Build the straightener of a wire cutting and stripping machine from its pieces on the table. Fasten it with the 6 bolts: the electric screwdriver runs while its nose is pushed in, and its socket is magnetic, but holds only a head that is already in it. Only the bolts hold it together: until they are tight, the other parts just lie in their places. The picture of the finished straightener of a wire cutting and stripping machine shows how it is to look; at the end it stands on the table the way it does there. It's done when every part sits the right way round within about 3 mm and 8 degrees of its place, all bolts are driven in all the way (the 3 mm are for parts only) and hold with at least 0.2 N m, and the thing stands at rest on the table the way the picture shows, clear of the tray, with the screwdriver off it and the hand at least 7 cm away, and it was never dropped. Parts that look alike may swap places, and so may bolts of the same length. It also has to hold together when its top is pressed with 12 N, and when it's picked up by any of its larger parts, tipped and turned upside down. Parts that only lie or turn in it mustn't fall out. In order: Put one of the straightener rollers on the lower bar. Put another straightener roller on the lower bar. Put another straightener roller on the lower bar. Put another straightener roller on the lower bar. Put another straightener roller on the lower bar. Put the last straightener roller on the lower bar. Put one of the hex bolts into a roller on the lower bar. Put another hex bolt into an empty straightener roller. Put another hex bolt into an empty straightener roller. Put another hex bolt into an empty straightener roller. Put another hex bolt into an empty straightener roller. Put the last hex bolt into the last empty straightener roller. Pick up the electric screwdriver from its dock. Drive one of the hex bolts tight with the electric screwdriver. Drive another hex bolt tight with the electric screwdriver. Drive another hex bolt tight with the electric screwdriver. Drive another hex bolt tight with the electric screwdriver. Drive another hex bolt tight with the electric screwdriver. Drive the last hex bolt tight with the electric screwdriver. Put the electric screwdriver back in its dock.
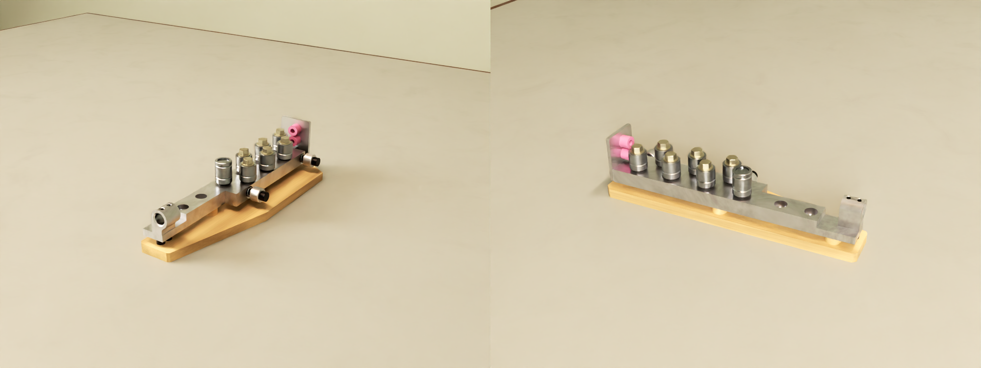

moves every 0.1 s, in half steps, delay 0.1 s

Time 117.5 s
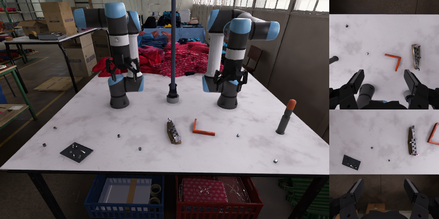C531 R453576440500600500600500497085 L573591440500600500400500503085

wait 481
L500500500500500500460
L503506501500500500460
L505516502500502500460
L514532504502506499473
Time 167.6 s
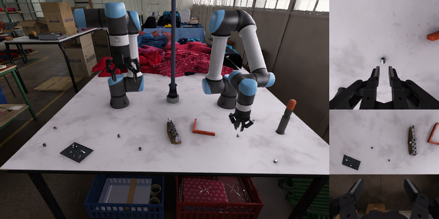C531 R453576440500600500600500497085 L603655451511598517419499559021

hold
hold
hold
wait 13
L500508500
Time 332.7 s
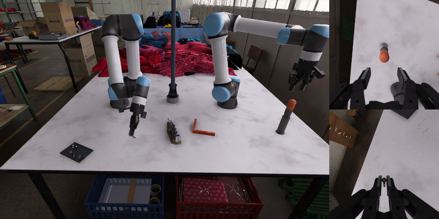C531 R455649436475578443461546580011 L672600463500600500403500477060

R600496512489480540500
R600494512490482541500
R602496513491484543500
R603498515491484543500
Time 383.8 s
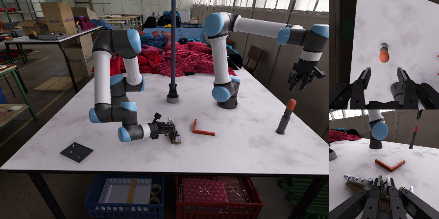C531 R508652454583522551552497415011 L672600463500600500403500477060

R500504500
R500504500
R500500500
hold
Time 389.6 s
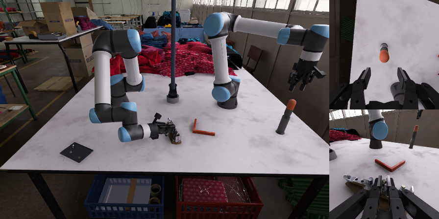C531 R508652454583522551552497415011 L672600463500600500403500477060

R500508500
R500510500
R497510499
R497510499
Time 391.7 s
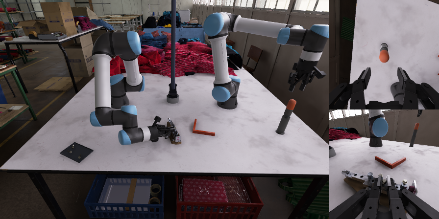C531 R508657454583522551552497415011 L672600463500600500403500477060

hold
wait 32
R500500500500500500506
hold
hold
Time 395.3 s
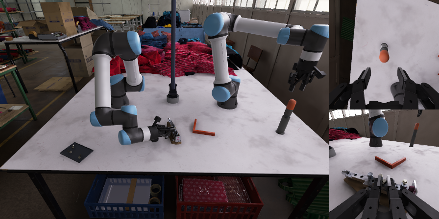C531 R508657454583522551552497415018 L672600463500600500403500477060

hold
hold
R497496499
R494492497
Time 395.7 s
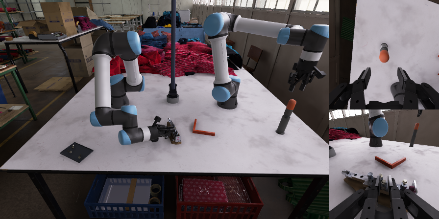C531 R508656454583522551552497415017 L672600463500600500403500477060

R493490495
R493490495
R486486491
R477482487501500502503
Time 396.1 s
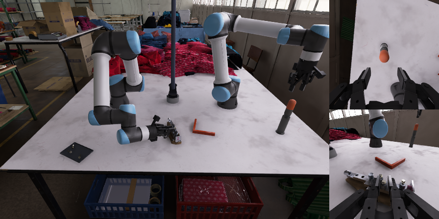C531 R505654452583522551552497415017 L672600463500600500403500477060

R460484485501500511503
R440490482502502521495
R422496478503504530500
R410498476503506539500
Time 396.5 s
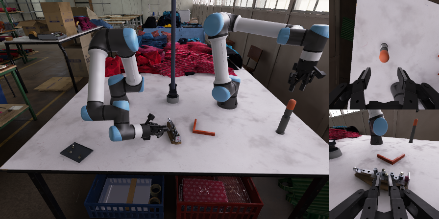C531 R495651449581530550551504414016 L672600463500600500403500477060

R402500473503508544500
R399502472503508544500
R395504472502510542500
R389506471500512543500
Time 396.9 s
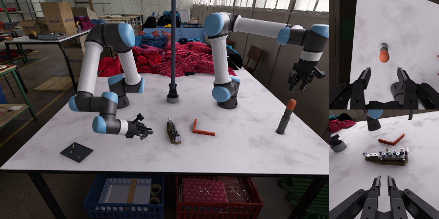C531 R471652443570555545540522411016 L672600463500600500403500477060

R391508474500512543500
R389510475499514544500
R387510474496516543500
R388510478497516540500
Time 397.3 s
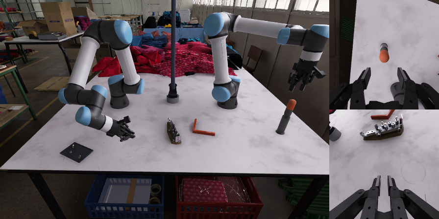C531 R447654437555575537521531407016 L672600463500600500403500477060

R391508479497518540500
R391506479495520541500
R390508477492520540500
R393510473491520539500
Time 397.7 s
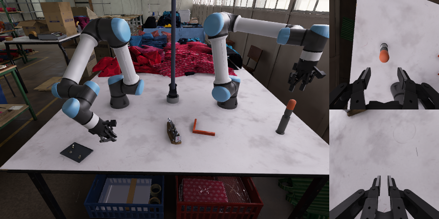C531 R423655433537589528497531405016 L672600463500600500403500477060

R394510475489520540500
R392510476489522540500
R396508476488524536500
R396506474485524535500
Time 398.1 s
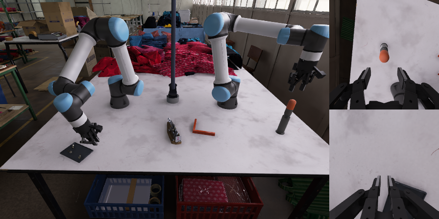C531 R400657427516597517474521406016 L672600463500600500403500477060

R398506475485522535500
R405508476485520531500
R422506481487516523500
R441502486491510516500
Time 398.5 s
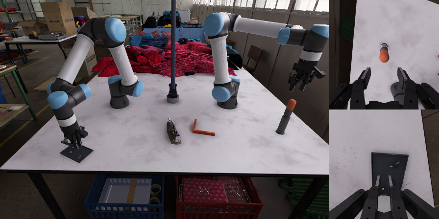C531 R380658423497600506458504410016 L672600463500600500403500477060

R460500489
R476502493
R489502497499500503500
hold
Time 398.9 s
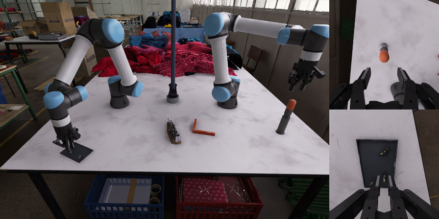C531 R374658421493600504456501410016 L672600463500600500403500477060

hold
hold
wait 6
R499500498
hold
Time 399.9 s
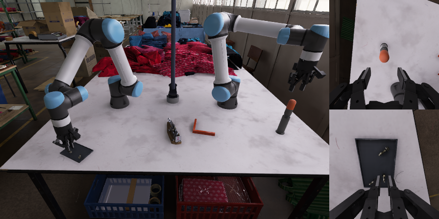C531 R373658421492600504456500410016 L672600463500600500403500477060

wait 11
R498500501
R496500505
hold
R498498501
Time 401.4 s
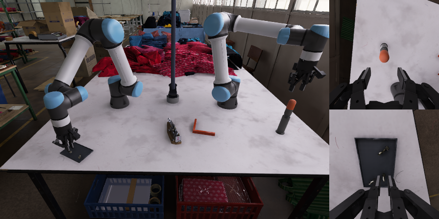C531 R373658421492600504456500410016 L672600463500600500403500477060

hold
hold
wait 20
R500506500
R498512501
